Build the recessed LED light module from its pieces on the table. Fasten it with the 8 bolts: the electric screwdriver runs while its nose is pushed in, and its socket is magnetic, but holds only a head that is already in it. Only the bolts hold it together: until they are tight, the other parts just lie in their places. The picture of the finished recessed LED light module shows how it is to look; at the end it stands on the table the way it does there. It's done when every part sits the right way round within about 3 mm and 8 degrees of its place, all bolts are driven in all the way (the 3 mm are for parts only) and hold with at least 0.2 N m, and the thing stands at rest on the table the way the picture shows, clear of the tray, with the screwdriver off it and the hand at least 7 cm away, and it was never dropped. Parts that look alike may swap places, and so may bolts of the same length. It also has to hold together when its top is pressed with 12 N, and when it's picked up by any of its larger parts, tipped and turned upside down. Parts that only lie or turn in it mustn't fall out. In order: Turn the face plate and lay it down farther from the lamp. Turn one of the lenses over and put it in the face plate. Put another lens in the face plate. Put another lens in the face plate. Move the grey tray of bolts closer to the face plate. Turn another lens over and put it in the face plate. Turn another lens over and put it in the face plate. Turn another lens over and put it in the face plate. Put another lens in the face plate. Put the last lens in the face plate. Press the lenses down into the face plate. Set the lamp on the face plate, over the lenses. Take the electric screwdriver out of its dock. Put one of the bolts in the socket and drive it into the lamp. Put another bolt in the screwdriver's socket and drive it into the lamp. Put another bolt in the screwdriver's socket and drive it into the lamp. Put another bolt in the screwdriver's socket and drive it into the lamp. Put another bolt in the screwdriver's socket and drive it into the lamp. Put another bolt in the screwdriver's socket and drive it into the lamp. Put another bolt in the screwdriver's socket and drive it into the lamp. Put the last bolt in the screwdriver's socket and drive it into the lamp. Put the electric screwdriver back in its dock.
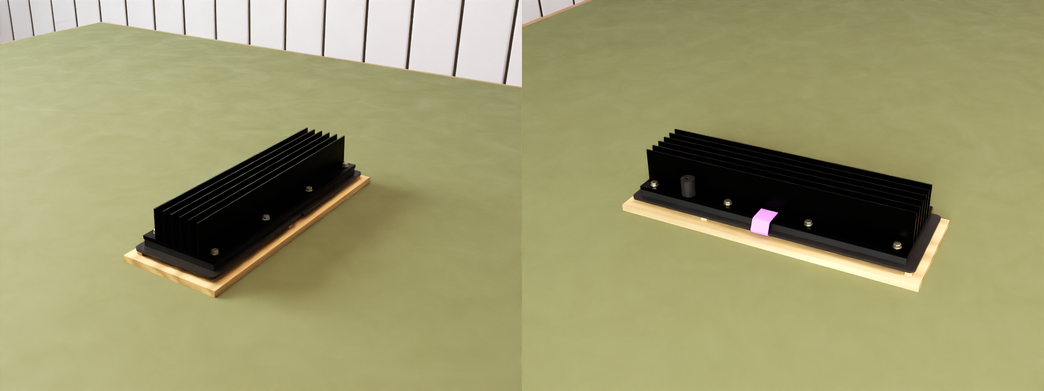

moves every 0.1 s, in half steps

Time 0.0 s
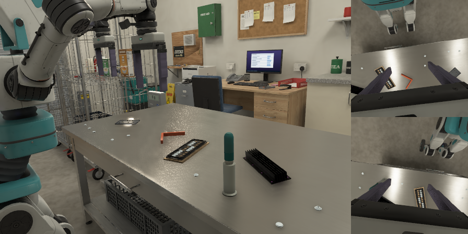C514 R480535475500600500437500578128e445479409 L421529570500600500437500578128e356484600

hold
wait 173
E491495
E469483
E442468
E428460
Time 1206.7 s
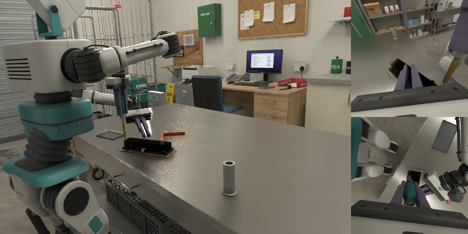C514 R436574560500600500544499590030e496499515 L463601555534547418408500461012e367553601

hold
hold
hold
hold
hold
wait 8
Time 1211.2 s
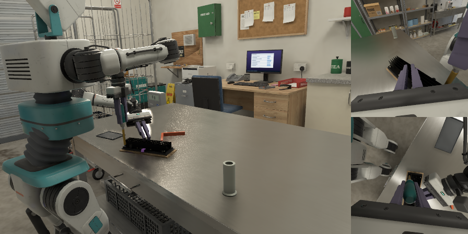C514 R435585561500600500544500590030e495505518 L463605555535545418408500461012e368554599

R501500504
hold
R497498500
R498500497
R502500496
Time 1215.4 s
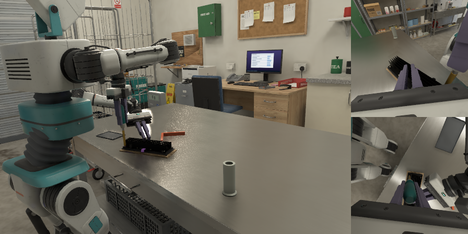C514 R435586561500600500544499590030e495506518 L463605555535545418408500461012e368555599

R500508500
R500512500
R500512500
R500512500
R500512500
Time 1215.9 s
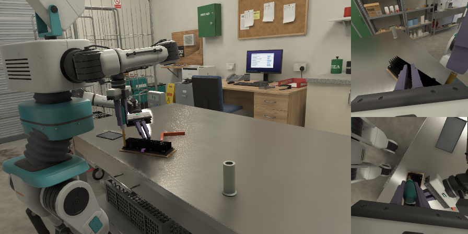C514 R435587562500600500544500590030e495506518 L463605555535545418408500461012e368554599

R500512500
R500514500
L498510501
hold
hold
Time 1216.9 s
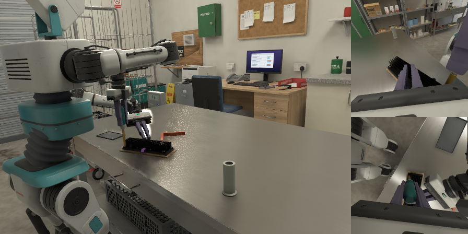C514 R435587562500600500544500590030e494507518 L463605555535545418408500461012e368555599

hold
hold
hold
hold
hold
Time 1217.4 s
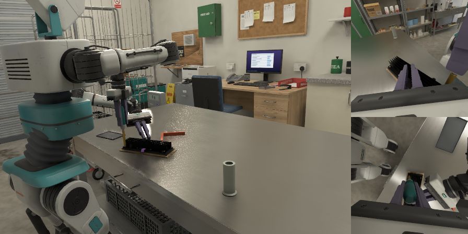C514 R435587562500600500544500590030e494507518 L463605555535545418408500461012e368555599

hold
hold
hold
hold
hold
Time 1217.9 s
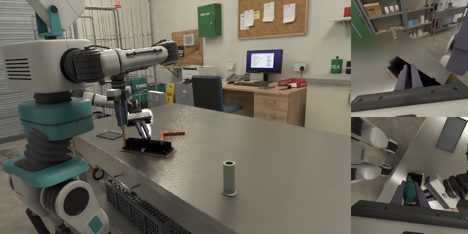C514 R435588562500600500544500590030e494507518 L463605555535545418408500461012e368555599

hold
hold
hold
hold
hold
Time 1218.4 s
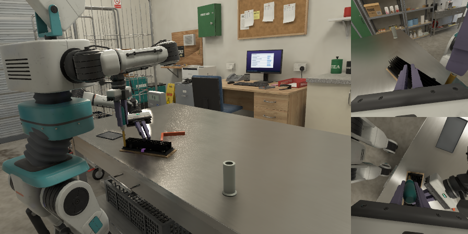C514 R435588562500600500544500590030e494507518 L463605555535545418408500461012e368555599

hold
hold
hold
hold
hold
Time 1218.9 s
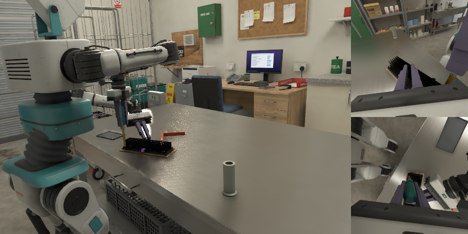C514 R435588562500600500543500590030e494507518 L463605555535545418408500461012e368555599

hold
hold
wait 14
R500506500
R499502498
R499494498
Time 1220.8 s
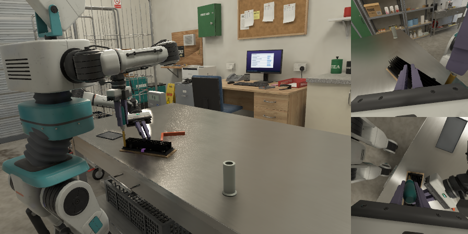C514 R435587562500600500544500590030e495507518 L463605555535545418408500461012e368555599

R500486497
R500472497
R498450497e499468496
R513452490
R543468478
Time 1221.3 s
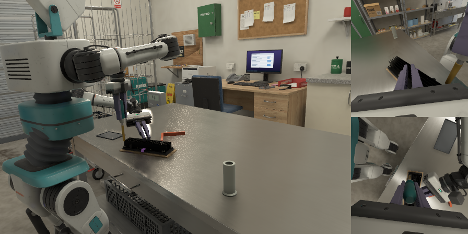C514 R435579560500600500544500590030e496501516 L463605555535545418408500461012e368555599

R566484468
R571494465
R557508473
R530530490
R510542500
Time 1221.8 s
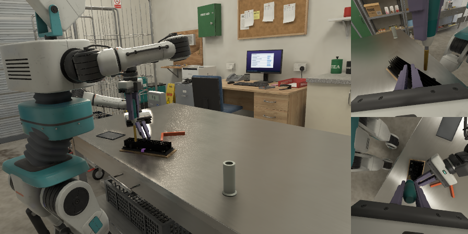C514 R450580553499600500544500590030e504503501 L463605555535545418408500461012e368555599

R504536502
R503526500
R501514502
R501508502
R500506500
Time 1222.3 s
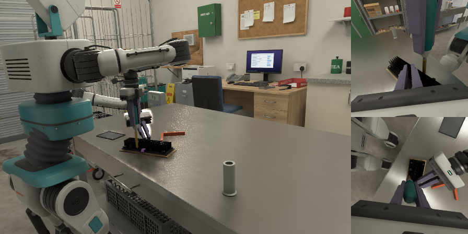C514 R451586553500600500544500590030e505507502 L463605555535545418408500461012e368555599

R500506500
R500510500
R502512499
R502512499
R500514497
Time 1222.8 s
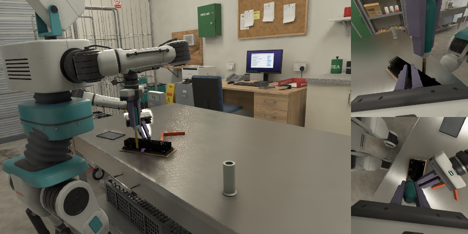C514 R451587553500600500544500590030e504507502 L463605555535545418408500461012e368555599

hold
R500510500
hold
hold
hold
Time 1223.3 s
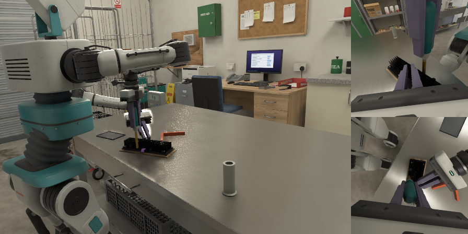C514 R451588553500600500544500590030e504508502 L463605555535545418408500461012e368555599

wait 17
R500504500
R500498500
R500490500e499488498
R499480498 Le500498503
R498460497
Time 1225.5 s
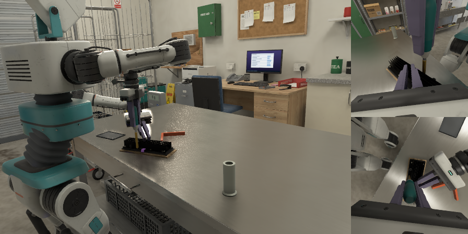C514 R451587553500600500544500590030e504505502 L463605555535545418408500461012e368555599

R498444497
R522458486
R558478474
R582494479
R589500499
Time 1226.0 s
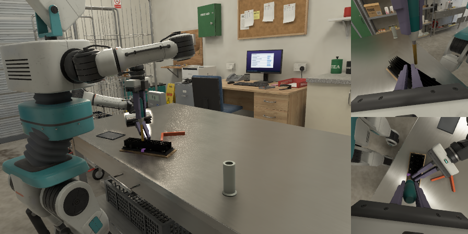C514 R459577549500600500544500590030e508502490 L463605555535545418408500461012e368554599

R573502528
R551502555
R529514553
R513534530
R506540511
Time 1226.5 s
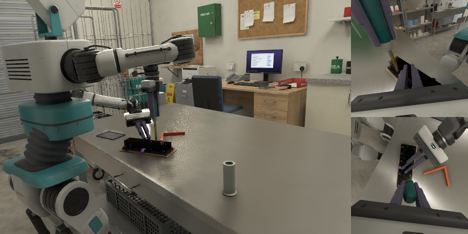C514 R474579559499600499544501590030e508505492 L463605555535545418408500461012e368554599

R501534502
R498522501
R497514500e500498503
R498506501
R500506500
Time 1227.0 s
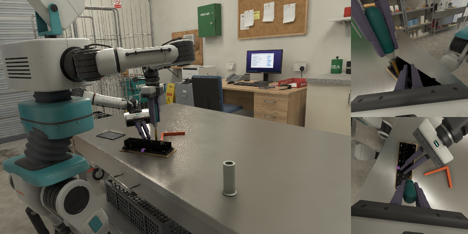C514 R474586559500600500544500590030e508507493 L463605555535546418408500461012e368553599

R500510500
R500512500
R500512500
R499514498
R499514498
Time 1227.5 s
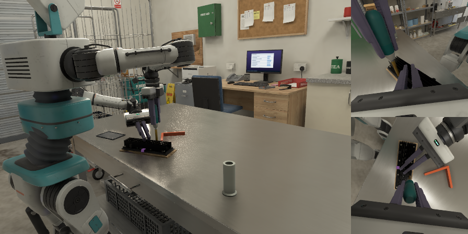C514 R474587559501600500544500590030e508507494 L463605555535546418408500461012e368553599

R498514501
hold
hold
hold
hold
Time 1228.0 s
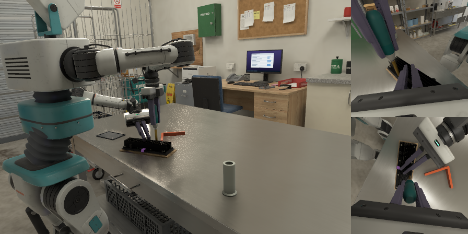C514 R474587559500600500544500590030e508507494 L463605555535546418408501461012e368554599

hold
hold
hold
hold
hold
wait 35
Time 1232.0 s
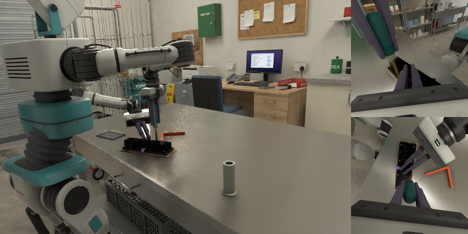C514 R474588559500600500544500590031e508507494 L463605555535545418408500461012e368553599

hold
hold
hold
hold
hold
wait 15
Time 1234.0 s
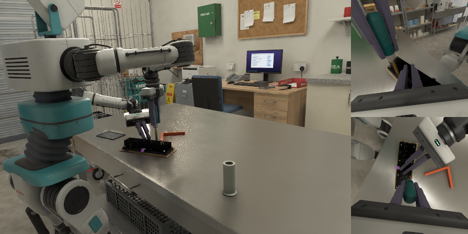C514 R474588559500600500544500590031e508507494 L463605555535545418408500461012e368553599

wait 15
R500508500
R499502498
R499496498
R500490500
R500478500
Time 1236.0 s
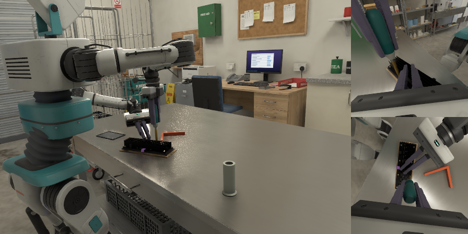C514 R474586559500600500544500590031e508507493 L463605555535545418408500461012e368554599

R501456502
R509446496
R523448473
R535456447500498500500 L498506501
R545464427 L498496501
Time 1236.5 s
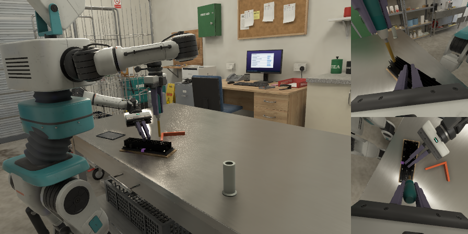C514 R480573551500600501544499590031e510502484 L463605555534546418408500461012e368553599

R548470417498498501500 L496484505504498502500
R548476414 L485468516510494503500
R548480414497498500500 L469464533516488505500
R548482414499496498500e490504403 L453466547523484508500
R550486416 L443470555528480511500
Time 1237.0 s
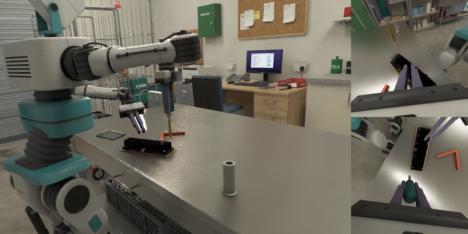C514 R494567527500600501541499591031e510503456 L455597564540560430412502452012e356545608

R551488415497498500500 L441472559530478513500
R551486415 L440474560528478514500
R550482416 L440472560526480515500
R551482415500498500500e463524423 L439470558526478518500
R554484415 L440472560526478518500
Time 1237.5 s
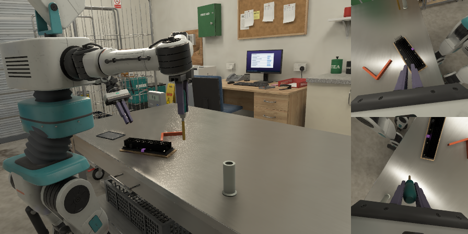C514 R508563504499600501540499592031e501508431 L438589580542581459425506434012e337527618

R551486415499498498500 L441474561524476519500
R551486417e463524450 L441474561522472519500
R551486417497498500500 L439476563519470518500e458456501
R552486416e467520462 L440474564518466517500
R554486415499498498500 L442474563514464515500
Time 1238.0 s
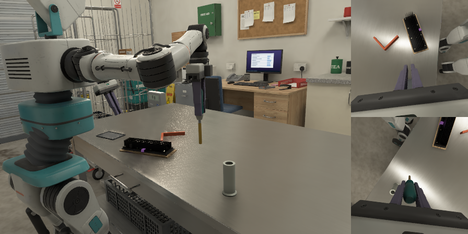C514 R522560480500600500538500592031e490514417 L421582598536593488446510417012e324515618

R553484413 L443478560510460513500e460472493
R554480415499498498500 L445476561510456510500
R551486417 L444478559508454507500
R546488424497498500500e482486483 L446476558504450505500
R537488440 L447474557504448502500
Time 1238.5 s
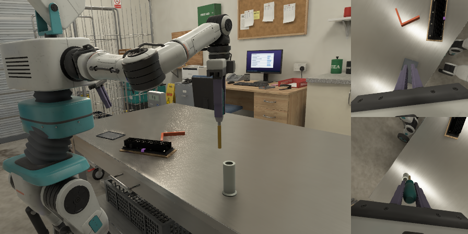C514 R536556457499600500536500593031e483513410 L406574614530595509487514402012e312509615

R529490456e491480492 L448476554503448500500
R522494469 L447480552503446500500
R514496482500500500500 L445480553504446499500
R507498492 L447478552504446499500
L448476551504446499500
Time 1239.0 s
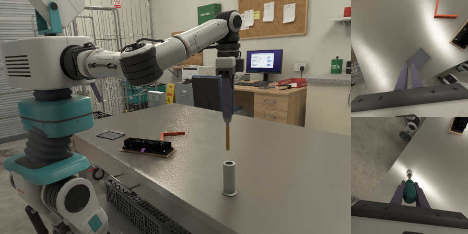C514 R540555451500600500536500593031e482511409 L391568629522594526538517409012e302507611

L448476554506446501500
L446478555504446502500
L450478550504448502500
L455478543504454502500
L463484537504462502500
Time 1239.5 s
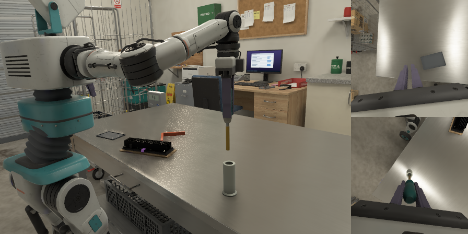C514 R540555451500600500536500593031e482511409 L379562641507593536573520435012e299506609

L473490530503470500500
L483494520503480500500
L491496512501488502500
L496498505
hold
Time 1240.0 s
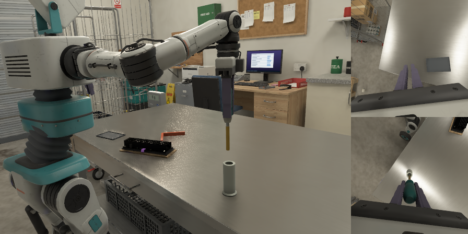C514 R540555451500600500536500593031e482511409 L374560646500592538583521449012e300506610

hold
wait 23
R500502500
R502512499
R500530497e487490490
R499548496
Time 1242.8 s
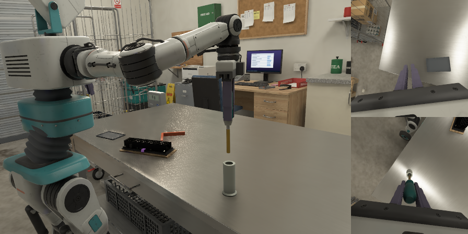C514 R540559451500600500536500593031e481510408 L374560646500592538583521449012e300505610

R499560498502498499500
R500566500
R499564498
R499560498
R500552500
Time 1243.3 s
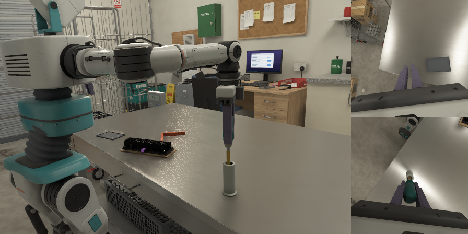C514 R540577451500600500535500594031e479509407 L374560646500592538583521449012e300505610

R503542500
R503532500
R500526500
R498520501e501506502
R500512503
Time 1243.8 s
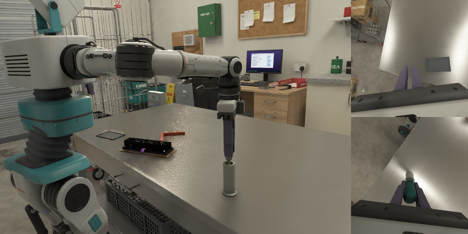C514 R540586451500600501535499594031e479509407 L374561646500592538583521449012e300505610

R498506501
hold
R500498500
hold
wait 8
R500500500
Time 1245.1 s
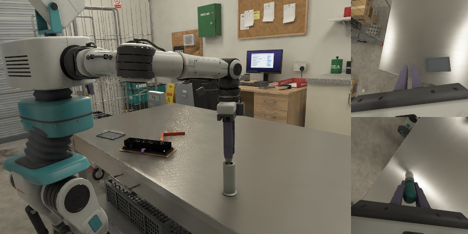C514 R540587451500600501535499594031e480509407 L374560646500592538583521449012e300506610

R500504500
R500508500
R500508500
R500506500
R500506500
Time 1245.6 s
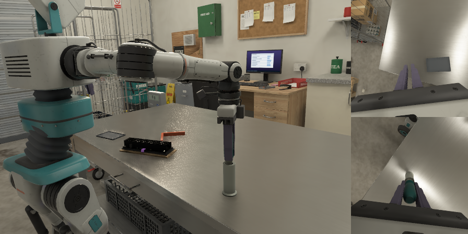C514 R540589451500600500535499594031e480509407 L374560646500592538583521449012e300506610

R500506500
R500506500
hold
R499502498
R499502498
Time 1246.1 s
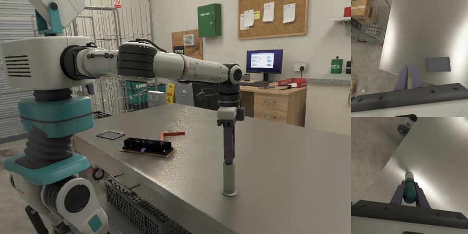C514 R540591451500600501535499594031e480509408 L374560646500592538583521449012e300506610

R498504501
R498504501
R497504500
R497506500500500500500
R497508500
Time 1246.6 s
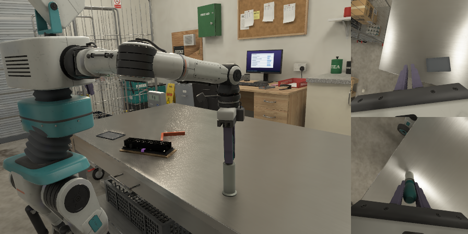C514 R541591451501600500535499594031e480509407 L374560646500592538583521449012e300506610

L500500500
R500500500500500500500
hold
hold
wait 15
R500502500500500500532
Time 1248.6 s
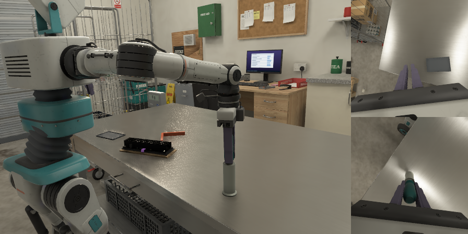C514 R541591451501600500535499594031e480509407 L374560646500592538583521449012e300506610

hold
hold
hold
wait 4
R500498500
R500490500
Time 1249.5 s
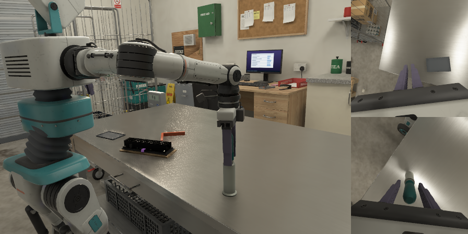C514 R541591451501600500535499594063e480509407 L374560646500592538583521449012e300506610

R500478500
R500458500
R499440498
R500430500
R500426503e501504502
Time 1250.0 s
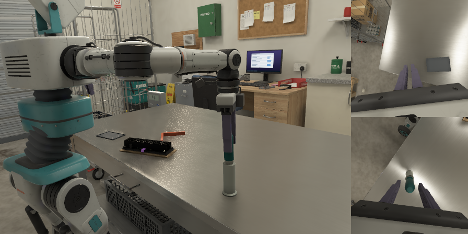C514 R541580451502600501535499594063e479508406 L374560646500592538583521449012e300506610

R498430511501506502500
R497436520502514503500
R493458540504528505500
R486484562506540505500
R485498574508548504500
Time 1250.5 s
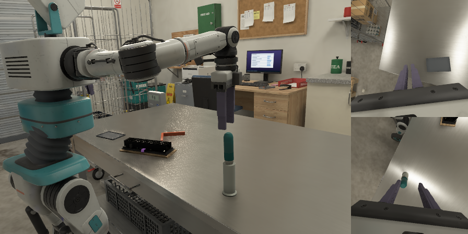C514 R539565458500600503550497587063e482508409 L374560646500592538583521449012e300506610

R486500578511550504500
R485498581512550503500
R484494579511550502500
R484492576510550500500
R483494575510550500500
